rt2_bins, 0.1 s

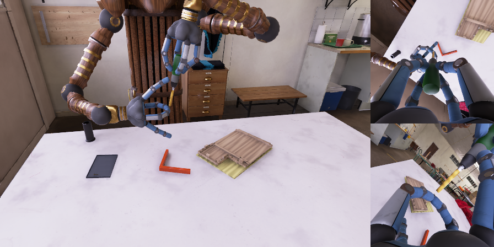R 600 1 219, 1 100 1, 100 -1 0, 0, tips 0 -8 163, 133 0 167, 0 7 163, -132 0 168. L 600 34 397, -1 -24 -97, -4 97 -24, 30, tips 0 25 178, 25 0 178, 0 -24 178, -24 0 178. Base. Camera 1467 -108 629, -86 18 -48, 19 98 1

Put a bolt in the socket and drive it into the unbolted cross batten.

0 128 128 128 128 128 128 255 128 128 128 128 128 128 128 128 128 128 128 128 128 128 128 128 128 128 236 128 128 128 128 128 128 128 128 128 128 128 128 128 128 128
